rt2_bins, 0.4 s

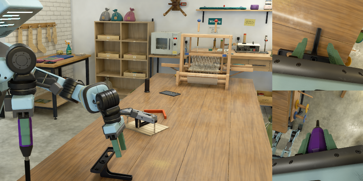R 532 -351 317, -1 0 -100, 50 -87 0, 34. L 671 44 117, 25 1 -97, 1 -100 0, 55. Base. Camera 994 -1020 637, -23 94 -24, 97 24 1

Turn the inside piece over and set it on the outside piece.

0 128 128 101 128 126 128 255 128 128 102 127 127 128 127 128 128 128
